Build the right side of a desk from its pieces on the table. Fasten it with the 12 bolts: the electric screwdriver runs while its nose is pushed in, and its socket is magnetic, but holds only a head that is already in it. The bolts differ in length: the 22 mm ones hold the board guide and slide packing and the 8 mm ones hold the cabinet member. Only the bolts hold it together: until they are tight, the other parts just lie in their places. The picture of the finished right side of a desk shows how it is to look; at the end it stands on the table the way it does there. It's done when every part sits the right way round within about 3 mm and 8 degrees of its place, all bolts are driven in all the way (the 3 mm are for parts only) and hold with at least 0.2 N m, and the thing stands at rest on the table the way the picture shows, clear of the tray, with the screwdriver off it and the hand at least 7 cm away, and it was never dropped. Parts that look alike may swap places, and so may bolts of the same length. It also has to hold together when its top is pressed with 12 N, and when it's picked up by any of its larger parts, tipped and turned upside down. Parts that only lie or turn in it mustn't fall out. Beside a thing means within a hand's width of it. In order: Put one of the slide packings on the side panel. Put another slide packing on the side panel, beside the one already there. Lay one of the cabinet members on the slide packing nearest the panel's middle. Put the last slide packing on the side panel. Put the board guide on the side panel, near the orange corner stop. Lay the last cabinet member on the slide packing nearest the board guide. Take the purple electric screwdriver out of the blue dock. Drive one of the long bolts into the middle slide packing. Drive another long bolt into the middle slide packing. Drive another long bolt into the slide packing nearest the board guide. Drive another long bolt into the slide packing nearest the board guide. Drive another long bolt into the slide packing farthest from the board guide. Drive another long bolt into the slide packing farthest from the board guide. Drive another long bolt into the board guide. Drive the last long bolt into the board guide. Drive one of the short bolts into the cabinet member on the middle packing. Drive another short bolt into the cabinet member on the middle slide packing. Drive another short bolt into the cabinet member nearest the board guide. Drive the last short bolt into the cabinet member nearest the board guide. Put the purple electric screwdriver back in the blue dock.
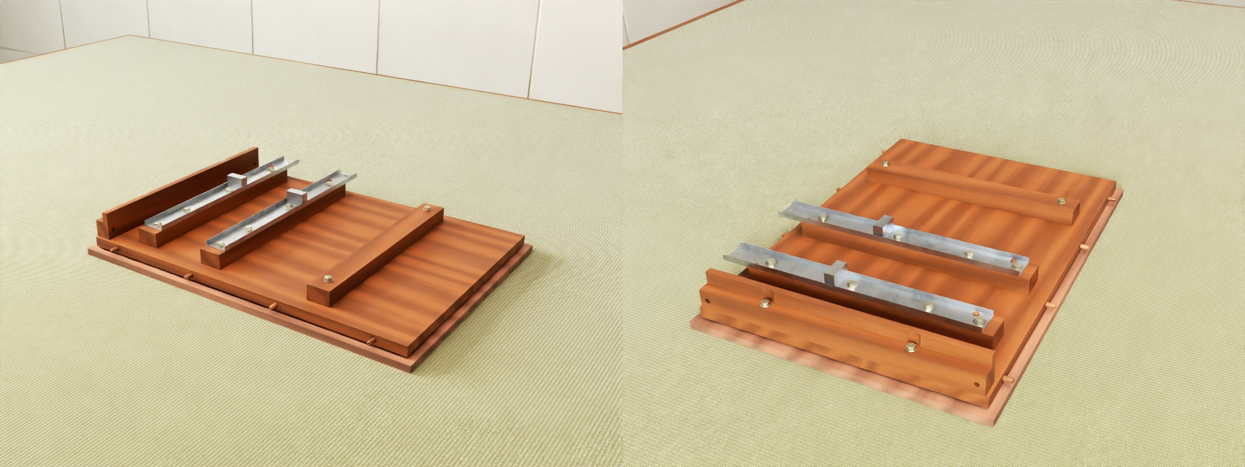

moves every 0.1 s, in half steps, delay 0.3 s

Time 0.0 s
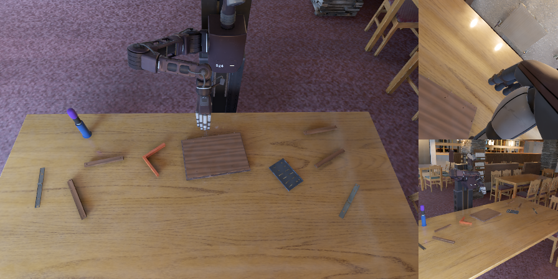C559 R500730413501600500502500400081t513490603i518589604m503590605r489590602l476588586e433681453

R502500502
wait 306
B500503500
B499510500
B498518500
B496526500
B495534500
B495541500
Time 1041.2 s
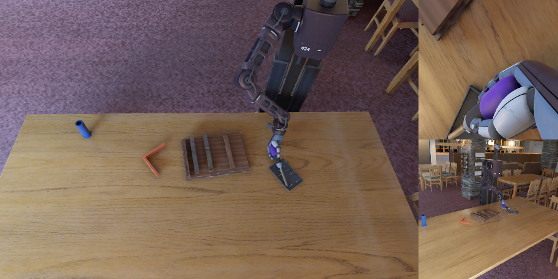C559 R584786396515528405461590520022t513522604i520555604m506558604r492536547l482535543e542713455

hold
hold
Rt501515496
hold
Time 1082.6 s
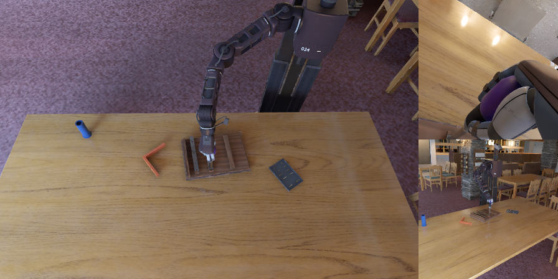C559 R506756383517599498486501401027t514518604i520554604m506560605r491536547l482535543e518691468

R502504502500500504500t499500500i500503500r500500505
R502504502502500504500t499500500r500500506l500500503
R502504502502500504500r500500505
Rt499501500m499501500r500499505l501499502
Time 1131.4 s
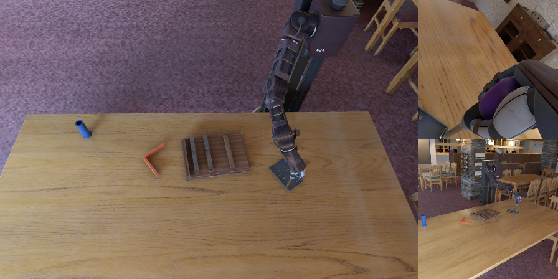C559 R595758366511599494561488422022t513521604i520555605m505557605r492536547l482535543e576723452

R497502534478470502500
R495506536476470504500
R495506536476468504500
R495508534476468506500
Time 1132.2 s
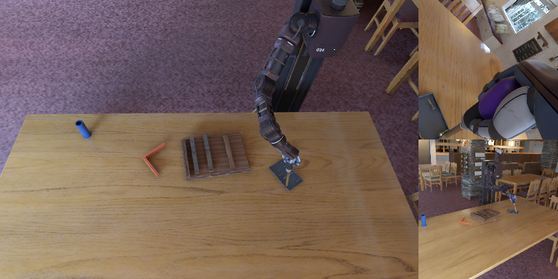C559 R592761378514594468588474461022t513521604i520555605m505557604r492536547l482535543e567733465

R494514532474472512500
R494516530474472512500
R496514530474472514500
R496516528474474516500t500517495
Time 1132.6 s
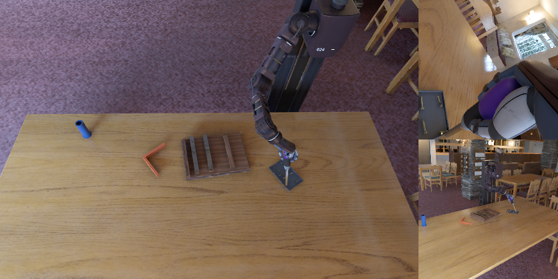C559 R590764384515588455596475484022t513521604i520555605m505556604r492536547l482535543e564736471

R494518530472474516500
R498520530472476518500
R496518526474476518500
R496516522476476520500
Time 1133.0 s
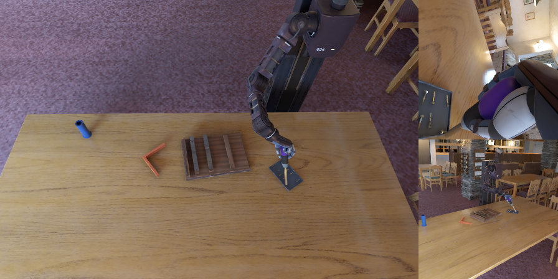C559 R589767389516580442599485505022t513521604i520555605m505556604r492536547l482535543e561739476

R496518522476476522500
R500518522478478524500
R498518520478478524500
R498514518480480524500
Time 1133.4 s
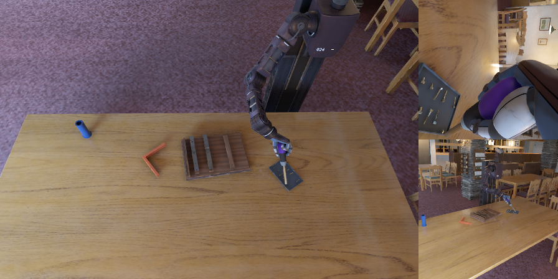C559 R588771393516571432597500523022t513521604i520555605m505556604r492536547l482535543e560740481

R496516518480480524500
R498516520480482524500
R500516518480482526500
R500516518480482528500
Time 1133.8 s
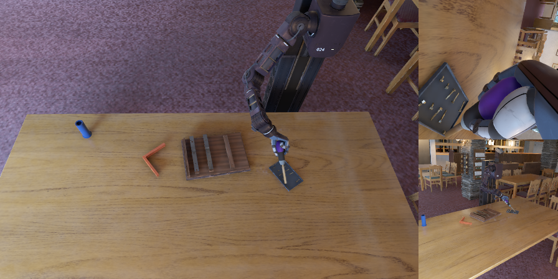C559 R587775396514563424591523536022t513521604i520555605m505556604r492536547l482535543e558741485

R498516516480482526500
R498514516482484524500
R498512512484486520500
R498508508488490516500
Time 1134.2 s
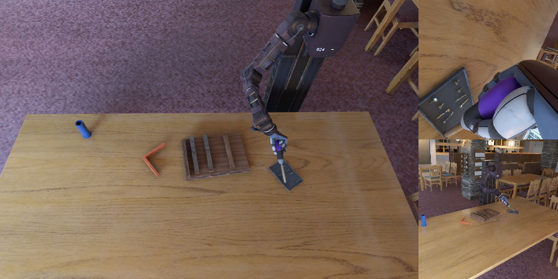C559 R587778399513556418581541541022t513521604i520555605m505557604r492536547l482535543e556742489

R500506506492494510500
R502500504496498506500
hold
hold
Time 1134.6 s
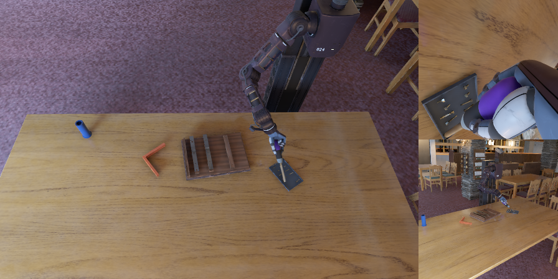C559 R586780400514550415573553543022t513521604i520555605m505557604r492536547l482535543e555742491

R502498502t499517495
hold
hold
Rt500517495
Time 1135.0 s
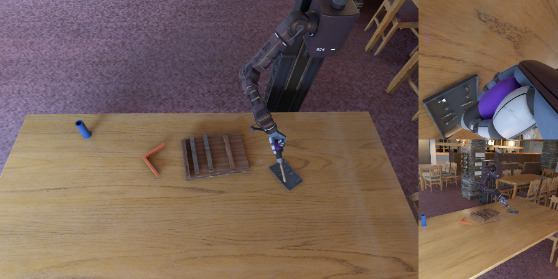C559 R586780401513550414572554543022t513521604i520555605m505557604r492536547l482535543e555742492

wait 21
Rt501517496
hold
hold
Rt500517495
hold
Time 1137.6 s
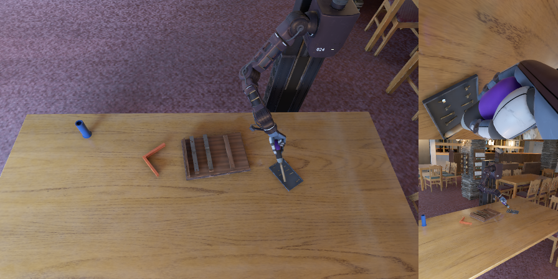C559 R586780401513550414572554543022t513521605i520555605m505557604r492536547l482535543e555742492

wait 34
R502500500
hold
R502506498498500500500
R504508496t499516495
R504508496
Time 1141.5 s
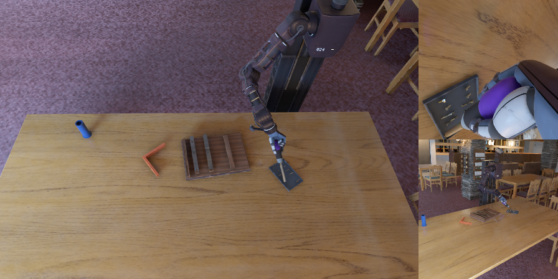C559 R586781400513550414572554543022t513521605i520555605m505557605r492536547l482535543e555742492

R504506496
R502506496
R502504496
R502500494
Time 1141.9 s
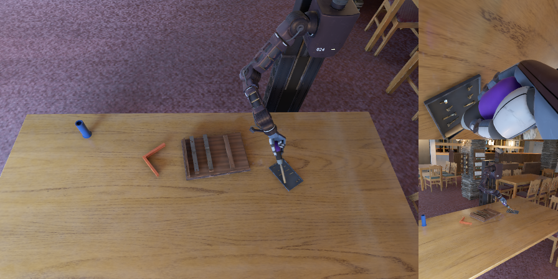C559 R587782399513549414572554542022t513521604i520555605m505557605r492536547l482535543e556742491

R502500494t500517495
R504498494
R506498496
R506498496
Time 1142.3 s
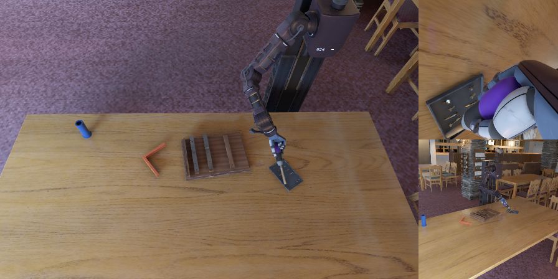C559 R587783398513549414572554542022t512521604i520555605m505557605r492536547l482535543e557743490

hold
R504498496t501517495
R504498496
R506498496
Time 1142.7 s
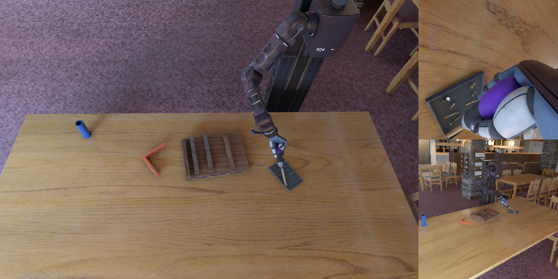C559 R587783397513549414572555542022t512521604i520555605m505557605r492536547l482535543e557743489

R502498502
hold
hold
hold
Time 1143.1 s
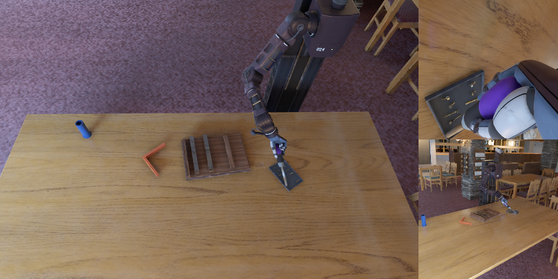C559 R588783397513549414572555542022t513521604i520555605m505557604r492536547l482535543e558743488

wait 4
R502500500
R502500498
R504498496502502500500
R504500496500502500500
R512508500494506504500
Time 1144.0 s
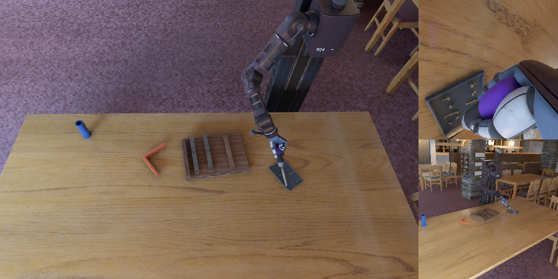C559 R587783397513549414572554542022t513521604i520555605m505557604r492536547l482535543e558743488

R516520506484508508500
R512528510476504510500
R496534508472494510500
R480522500480482510500
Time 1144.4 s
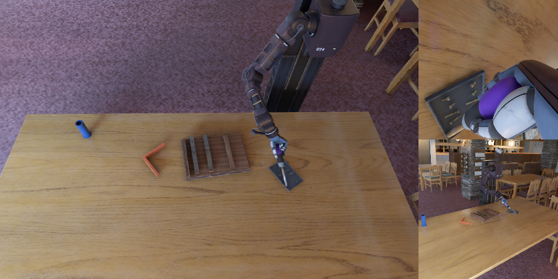C559 R589785397509546412573558538022t513521604i520555605m505557604r492536547l482535543e559744490

R476508492490476514500
R482488486504478518500
R492472482516484520500
R508466484520496522500m500492497
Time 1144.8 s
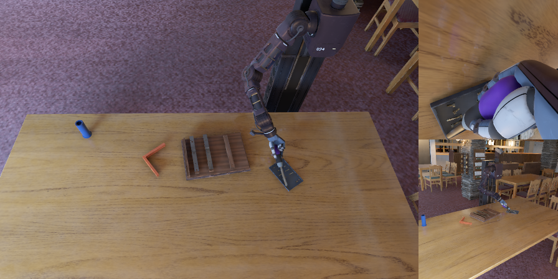C559 R586789398515535407565567536022t513521604i520555605m505557604r492536547l482535543e558745494

R518476490514506520500
R528494500502514518500
R526512506488514514500
R512524510478504510500
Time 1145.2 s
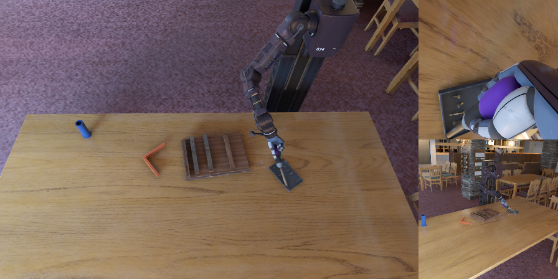C559 R586784396514545412554571545022t513521604i520555605m505557604r492536547l482535543e556741487

R498532508474494508500
R482522500480482510500
R476508492490476514500
R482488486504478518500
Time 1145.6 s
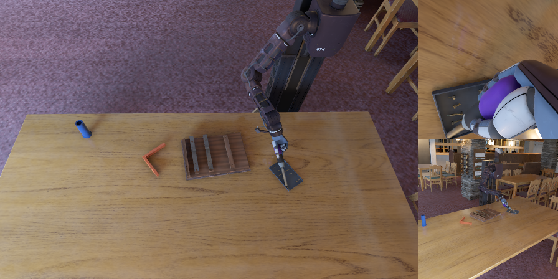C559 R588787398508536407550580535022t513521604i520555605m505557604r492536547l482535543e557744492

R492474484514484522500
R510470488518496522500
R520476492514506520500
R528492500502514516500
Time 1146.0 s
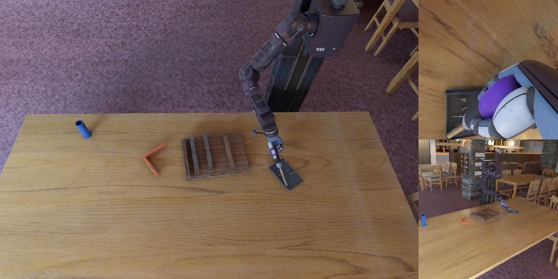C559 R585787397517537409536584540022t514521604i520555605m505557604r492536547l482535543e554740489

R524508506490512514500
R514526508478504510500
R500532506474494510500
R484524500480484510500
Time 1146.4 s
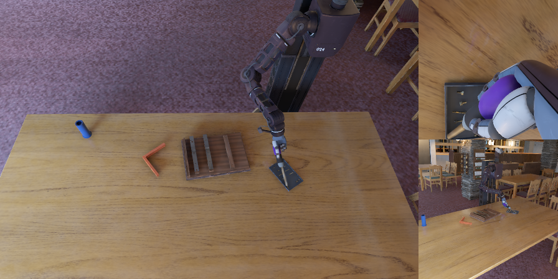C559 R588785397507541409529587541022t514521604i520555605m505557604r492536547l482535543e556741487

R476508492490476514500
R482486486504478518500
R492472484514484520500
R510468488518496522500
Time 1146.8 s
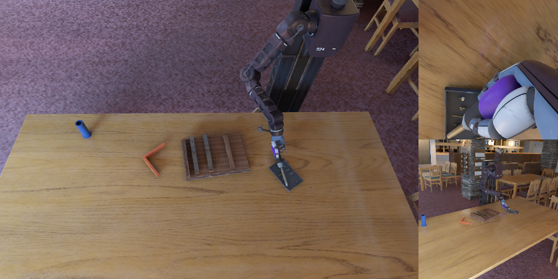C559 R586789398512529405519593531022t514521604i520555605m506557604r492536547l482535543e554741491

R518474490516504520500
R528492498504512518500
R526510506490512514500
R514528510478504510500t498516496
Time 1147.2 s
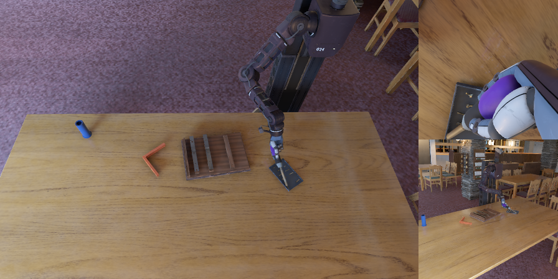C559 R586784396512540409506591541022t514521604i520555605m506557604r492536547l482535543e554738485

R500534508472494508500
R484524500480482510500
R478508494490476514500t499516495
R482488486504478518500e484478484
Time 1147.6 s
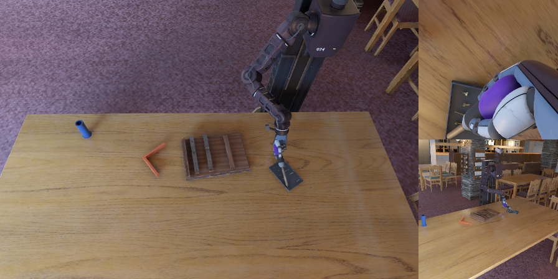C559 R588787398507530405500595530022t514521605i520555605m506557604r492536547l482535543e556742488

R492472482516484522500
R510466486520496522500m499492498
R522474490516506520500
R528494500502512516500m500492498
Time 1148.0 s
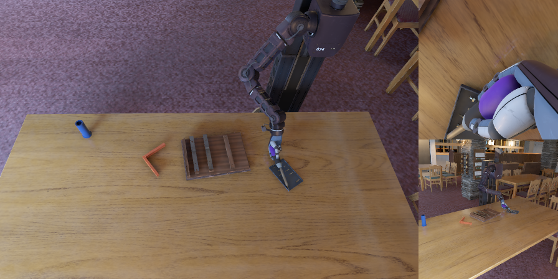C559 R585786396516531406486595529022t514521604i520555605m506557604r492536547l482535543e553738487

R526512506488512514500
R514526510478504512500
R500532508474494510500
R484524500480482510500t498516496
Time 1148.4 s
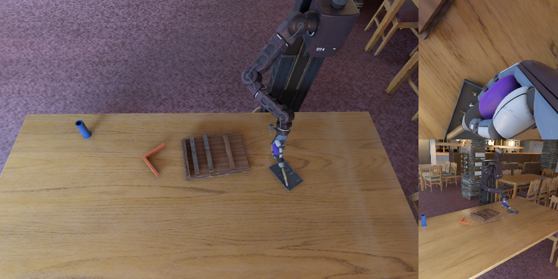C559 R588784397507535407477592533022t514521604i520555605m505557604r492536547l482535543e557740484

R476508492490476514500
R480488486504478518500
R494472484516484520500t499517495
R510468486520494520500
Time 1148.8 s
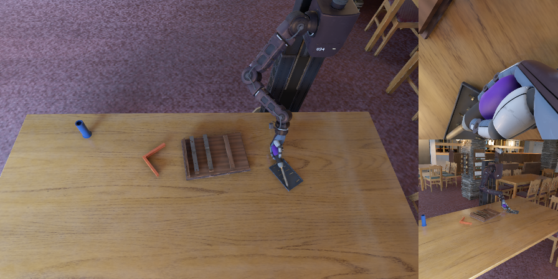C559 R585788397515523404467593517022t513521604i520554605m506557605r492536547l482535543e555741489

R520472490518504520500t500517495
R520486494510506514500
hold
hold
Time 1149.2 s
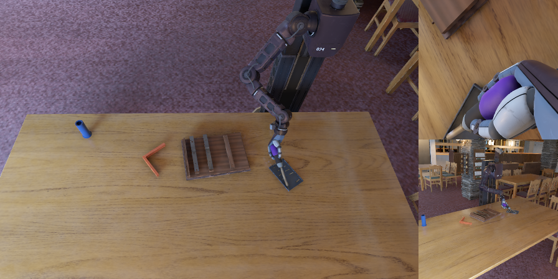C559 R586783396514535407456586525022t513521604i520554605m506557605r492536547l482535543e555737483

hold
hold
R504500496
Re496490492
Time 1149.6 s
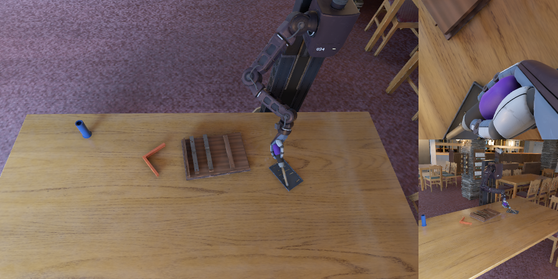C559 R587783396512536407454585527022t513521604i520554605m506557605r492536547l482535543e556738481

R504498498
R502496504e490486492
R504492508
R502488510m499491497
R500486514t501516496
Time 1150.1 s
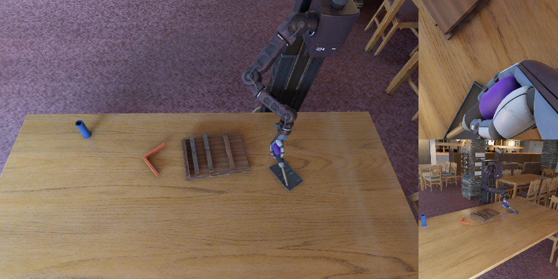C559 R587783396512536408454585527022t512521604i520554605m506557605r492536547l482535543e555736481

R494482514502500500500
R490482512502498500500
R484484510
R478488508
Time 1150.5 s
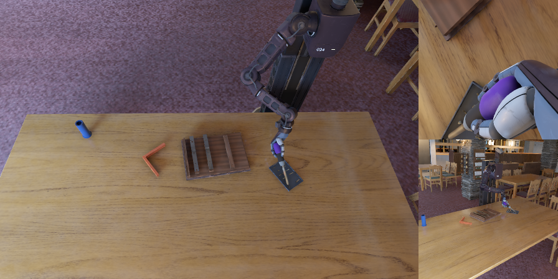C559 R587781398512537408454585528022t512521604i520554605m505557605r492536547l482535543e553734481

R480490508
R486492504t502516496
R496496502
Rt502516495
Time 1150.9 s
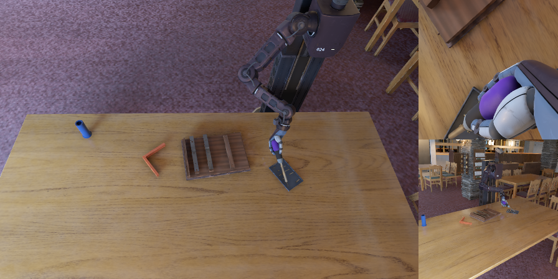C559 R583778399513538408454584528022t512521604i520554605m505557605r492536547l482535543e549732483

R500498502
hold
hold
hold
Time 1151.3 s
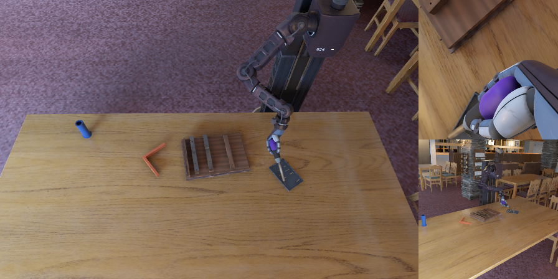C559 R582778400513538408454584528022t512521604i520555605m505557605r492536547l482535543e549731483

hold
hold
hold
Rm500490496
hold
